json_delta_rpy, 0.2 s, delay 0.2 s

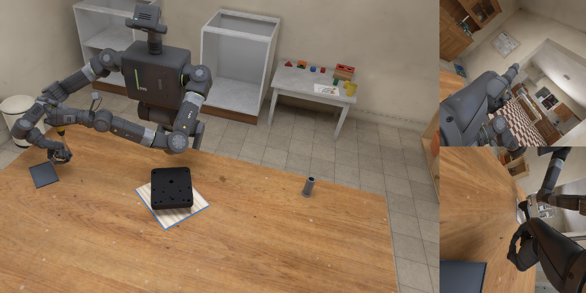R 467 -256 77, 36 41 -84, -55 82 17, 0, tips 17 39 107, 19 51 108, 7 45 63, -10 43 56, -22 41 51. L 470 -253 400, -27 -96 11, -95 25 -19, 0, tips 67 -94 79, 21 -34 67, 6 -30 60, -11 -26 55, -29 -43 71. Base. Camera 1317 624 1126, -75 -17 -65, -27 96 7

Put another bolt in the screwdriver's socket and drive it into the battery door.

{"right": {"position": {"x": -9.7, "y": 22.8, "z": 11.8}, "rotation": {"roll": 6.1, "pitch": -8.1, "yaw": 5.3}}, "left": {"position": {"x": 0.1, "y": 0.6, "z": -1.3}, "grip": 0.01}}
